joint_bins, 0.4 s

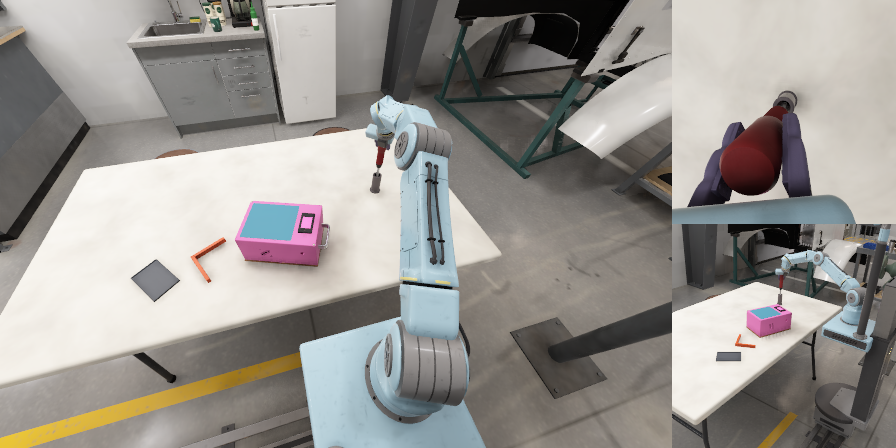R joints 22 63 18 49 -52 58 -148, 788 -242 996, 32 -31 -90, -70 -71 -1, 34. Torso joints 585. Base. Camera 14 165 1567, 61 -16 -78, -25 -97 0

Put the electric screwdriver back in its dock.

128 136 126 131 128 116 138 0 128 128 128 128
